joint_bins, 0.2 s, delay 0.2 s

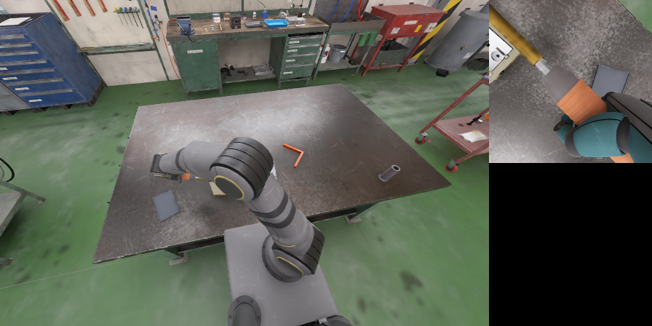R joints -47 30 4 98 -33 33 -89, 452 330 966, 88 -9 -47, -42 33 -85, 0, tips 30 55 85, 16 30 59, 4 29 59. Torso joints 580. Base. Camera 11 145 1543, 58 -12 -80, -20 -98 0

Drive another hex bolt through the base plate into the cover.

132 142 129 111 129 130 123 0 128 128 128 128 128 128 128 128 128 128 128 128 128
